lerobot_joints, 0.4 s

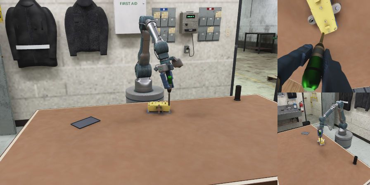R joints -34 13 108 14 45 -43, 447 338 178, 11 29 -95, -93 37 1, 30. Torso joints 17. Base. Camera 1818 651 550, -89 -35 -28, -36 93 -2
{"j1.pos": -34.4, "j2.pos": 12.6, "j3.pos": 107.7, "j4.pos": 14.4, "j5.pos": 45.4, "j6.pos": -42.6, "grip.pos": 33, "t1.pos": 16.9, "forward.pos": 0.0, "left.pos": 0.0, "turn_left.pos": 0.0}

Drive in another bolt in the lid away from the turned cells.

{"j1.pos": -34.0, "j2.pos": 13.0, "j3.pos": 107.0, "j4.pos": 15.2, "j5.pos": 46.7, "j6.pos": -46.3, "grip.pos": 0, "t1.pos": 16.7, "forward.pos": 0.0, "left.pos": 0.0, "turn_left.pos": 0.0}
